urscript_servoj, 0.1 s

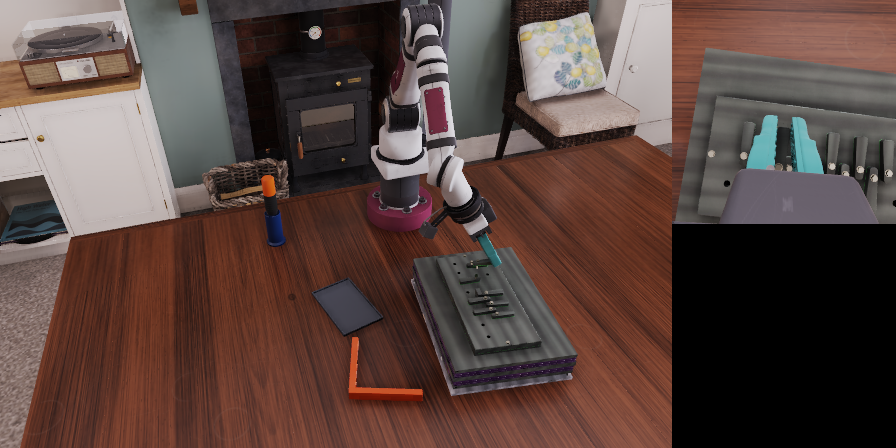R joints 8 28 110 22 58 -136, 382 60 894, 4 47 -88, 100 -8 0, 11. Camera 1127 -416 1604, -79 17 -59, 25 97 -5
servoj([0.1428, 0.4956, 1.9275, 0.3885, 1.0114, -2.3757])
rq_move(220)

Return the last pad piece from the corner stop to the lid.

servoj([0.1399, 0.5210, 1.9464, 0.4283, 0.9714, -2.4001])
rq_move(230)
